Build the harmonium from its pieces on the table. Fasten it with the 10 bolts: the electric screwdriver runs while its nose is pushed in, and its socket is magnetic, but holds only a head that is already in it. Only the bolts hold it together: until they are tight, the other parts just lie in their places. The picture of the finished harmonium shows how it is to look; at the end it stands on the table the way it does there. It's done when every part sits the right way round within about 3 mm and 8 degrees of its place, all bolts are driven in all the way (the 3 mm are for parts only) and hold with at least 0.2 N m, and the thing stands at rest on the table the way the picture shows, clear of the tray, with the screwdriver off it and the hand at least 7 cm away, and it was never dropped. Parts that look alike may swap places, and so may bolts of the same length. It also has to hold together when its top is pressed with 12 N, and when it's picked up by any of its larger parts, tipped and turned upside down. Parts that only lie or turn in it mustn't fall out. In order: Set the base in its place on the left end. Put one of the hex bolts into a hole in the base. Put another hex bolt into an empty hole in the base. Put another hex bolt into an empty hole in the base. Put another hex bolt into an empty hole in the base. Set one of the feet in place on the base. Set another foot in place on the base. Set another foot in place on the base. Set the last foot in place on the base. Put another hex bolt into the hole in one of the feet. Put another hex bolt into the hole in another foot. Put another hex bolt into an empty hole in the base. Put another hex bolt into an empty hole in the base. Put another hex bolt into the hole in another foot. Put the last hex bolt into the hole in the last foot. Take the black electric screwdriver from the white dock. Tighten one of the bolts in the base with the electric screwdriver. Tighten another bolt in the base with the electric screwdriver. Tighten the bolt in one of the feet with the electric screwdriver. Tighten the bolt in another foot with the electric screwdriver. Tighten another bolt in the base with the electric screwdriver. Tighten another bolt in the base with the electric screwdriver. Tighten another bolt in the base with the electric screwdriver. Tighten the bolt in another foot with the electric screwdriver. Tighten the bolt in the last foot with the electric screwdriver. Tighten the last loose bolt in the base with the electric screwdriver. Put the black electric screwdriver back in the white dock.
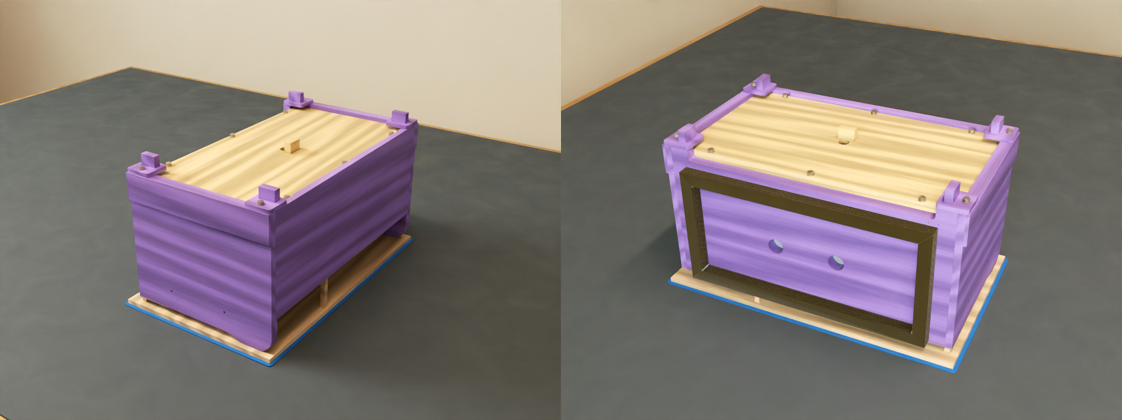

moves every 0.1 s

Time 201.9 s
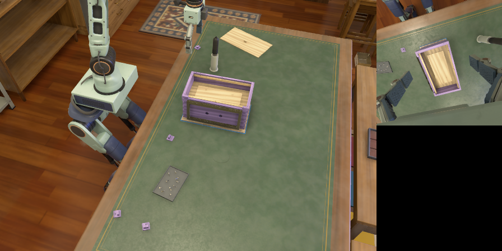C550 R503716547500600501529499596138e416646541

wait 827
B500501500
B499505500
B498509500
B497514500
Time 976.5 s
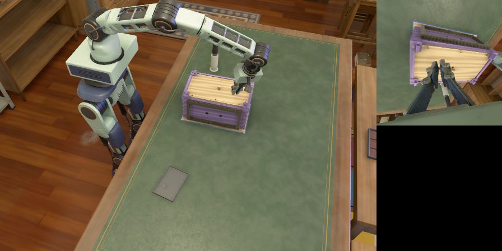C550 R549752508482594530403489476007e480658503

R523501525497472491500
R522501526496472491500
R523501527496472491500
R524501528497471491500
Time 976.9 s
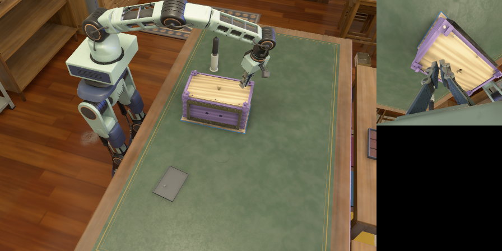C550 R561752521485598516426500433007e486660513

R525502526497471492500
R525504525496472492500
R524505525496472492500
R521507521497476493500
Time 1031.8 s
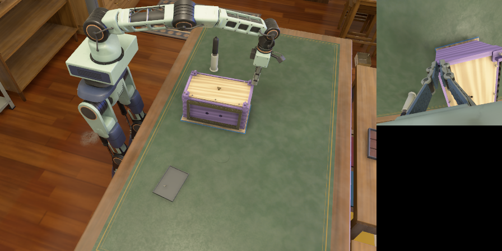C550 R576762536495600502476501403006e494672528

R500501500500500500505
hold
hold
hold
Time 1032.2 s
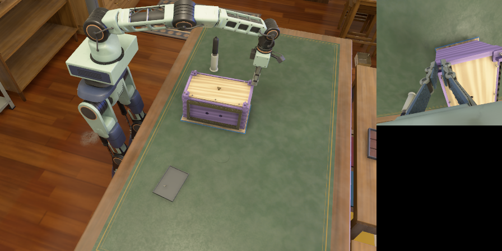C550 R576763536495600502476501403011e494672528

hold
hold
hold
hold
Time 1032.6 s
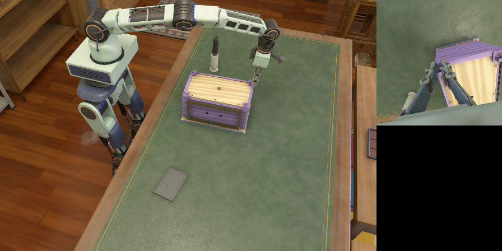C550 R576763536495600502476501403011e494672528

hold
hold
hold
hold
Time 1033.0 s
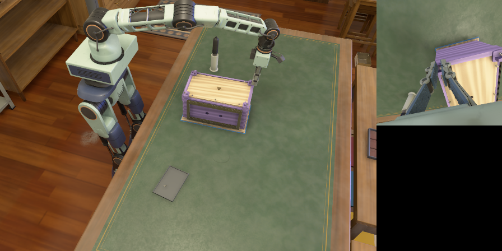C550 R576763536495600502476501403011e494672528

hold
hold
hold
hold
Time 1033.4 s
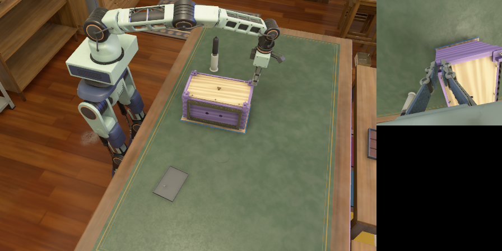C550 R576763536495600502476501403011e494672528

hold
hold
hold
hold
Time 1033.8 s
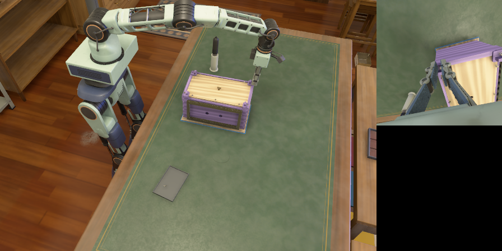C550 R576763536495600502476501403011e494672528

hold
hold
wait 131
R500499500
R500497500
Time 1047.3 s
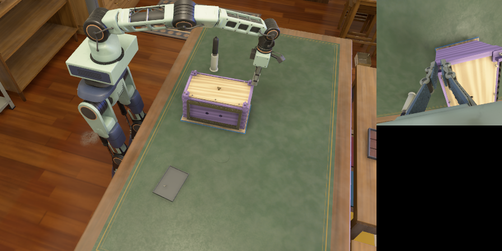C550 R576762536495600502476501403011e494672528

R500494499500501500500
R498490498500503501500
R495487495501506501500
R490488488502511502500
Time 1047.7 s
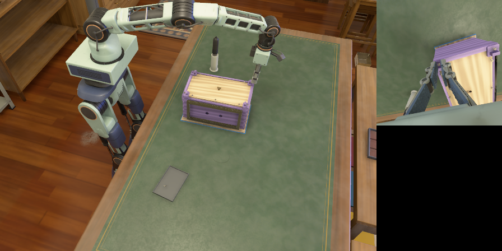C550 R575758535494600503471501404011e493669527

R484490482502517504500
R478494476503524505500
R475496473504528506505
R474497472504529507500
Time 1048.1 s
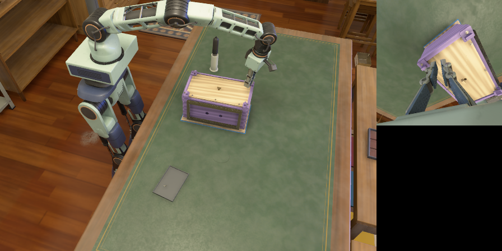C550 R564755523489599511436502423017e488662518

R476498474504529508500
R477499476504529509500
R476500476504528509500
R477500476504528509500
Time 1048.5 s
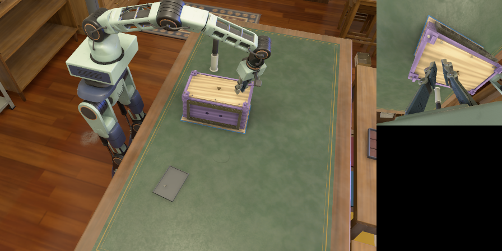C550 R553755512484596523409495458016e483659508

R477500476504528509500
R478501478503528510503
R477500478503528510503
R478501477504527510497
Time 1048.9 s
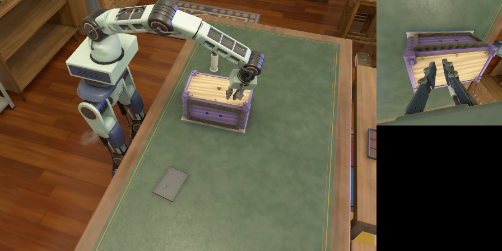C550 R543755502484592535402483500016e477657500

R479501476504527510500
R479502478504527511500
R479500478504527511500
R478500476504528511500
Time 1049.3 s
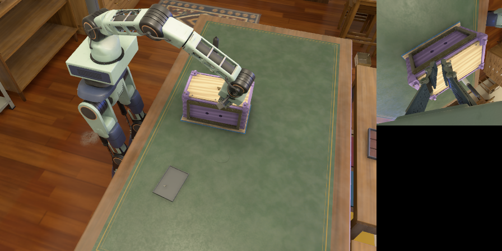C550 R533755492487587547414466538013e471656492

R477502475505527511500
R477503476505527511500
R477504477506527512500
R478502477506527512500
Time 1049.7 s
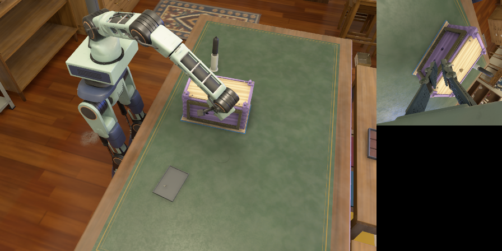C550 R523756482494581559444449565013e464657484

R479502477506527512500
R479502477507527512500
R479504478507527512500
R479504478508527512500
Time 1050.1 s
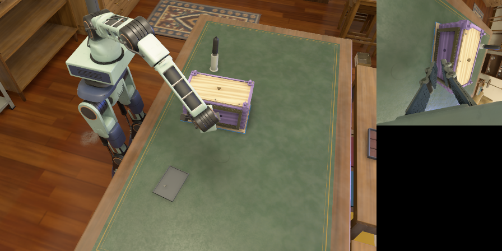C550 R515757474505575566480436574013e457658477

R480504478508526512500
R479505477509526513500
R480505477510526512500
R480505476510526512500
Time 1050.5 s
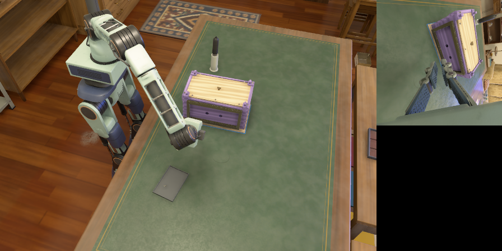C550 R505759462522567571527426562013e449661470

R480505477510525512500
R479506477510524512500
R479506476511525512500
R480508476512525511500
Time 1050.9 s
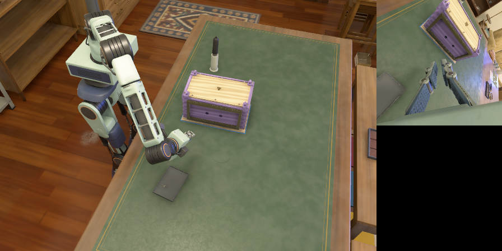C550 R497762452537561570559426532013e441665465

R480510476513525511500
R480511477514524511500
R480512478514524510500
R479514477515525510500
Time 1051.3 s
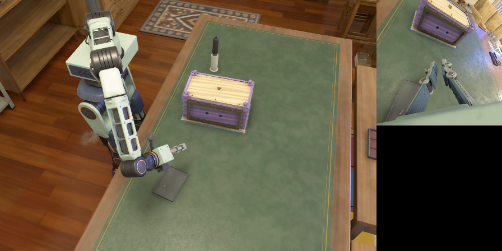C550 R488767441554553565575435491013e432672460

R479515476516524510500
R479516477516524510500
R480517478516524509500
R479520478517523508500
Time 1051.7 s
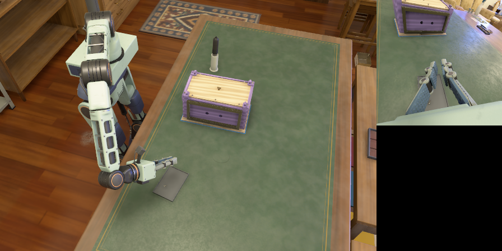C550 R479774431569546556573454448013e423681456

R481522478518522508500
R484526481519521508500
R487529484519520507500
R490533487518519506500
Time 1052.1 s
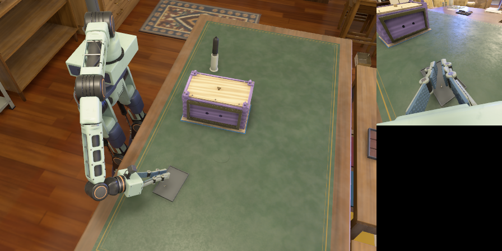C550 R472786422580540545555482419013e415695454

R492533489516516505500
R493529493512511504500
R495523497507507502500
R498515499503504501500
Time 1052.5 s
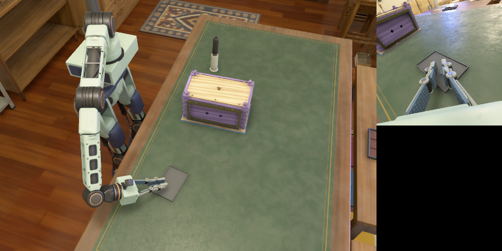C550 R469798420584537540543499410013e410710455

R500509500
R501504500
hold
R500500500
hold
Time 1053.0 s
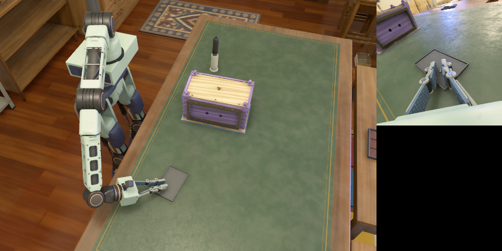C550 R469799420584537539542499409013e410713456

hold
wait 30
R500501500
R500503501
R500505502500499500500
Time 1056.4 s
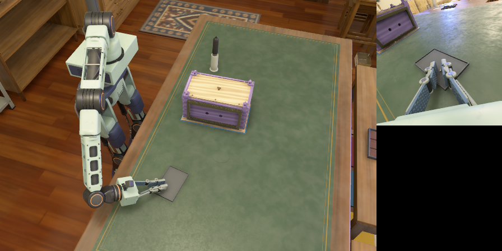C550 R469800420584537539543499410013e410713456

R500507502
R500507501
R501506501
R501503500
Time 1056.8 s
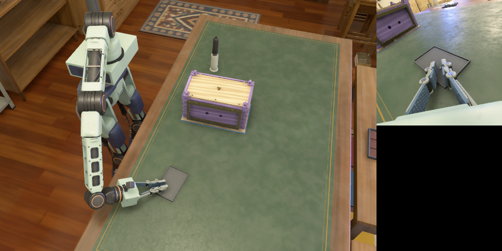C550 R469803420584537540543499410013e410717457

hold
R500501500
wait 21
R500501500500500500493
R500501500500500500493
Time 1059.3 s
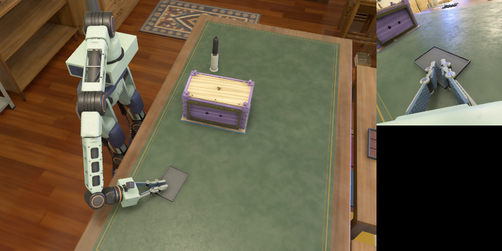C550 R469803421584537540543499410007e410717457

R500501500500500500489
hold
hold
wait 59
R500499500
